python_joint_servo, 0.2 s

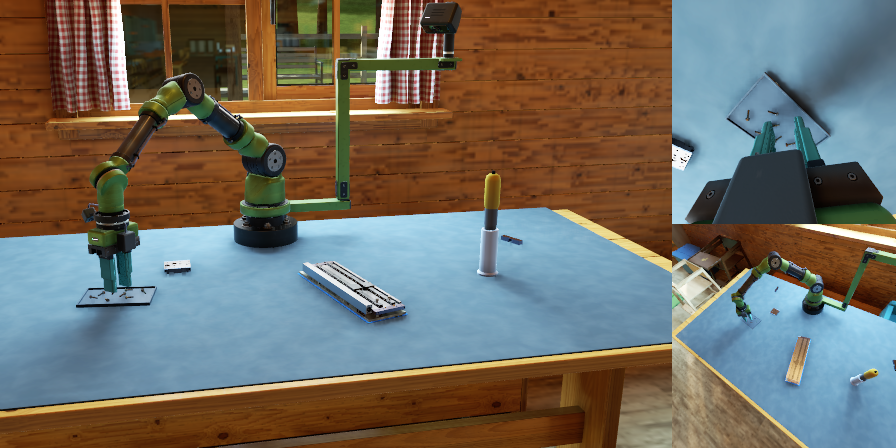R joints 54 47 18 79 -34 66 -99, 376 -350 39, 0 0 -100, 75 -67 0, 30. Camera 1844 -194 570, -94 20 -28, 20 98 0
arm.servo_j([0.950, 0.827, 0.318, 1.374, -0.590, 1.153, -1.728])
arm.gripper.move(0.030)

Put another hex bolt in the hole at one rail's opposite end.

arm.servo_j([0.936, 0.827, 0.298, 1.373, -0.571, 1.149, -1.892])
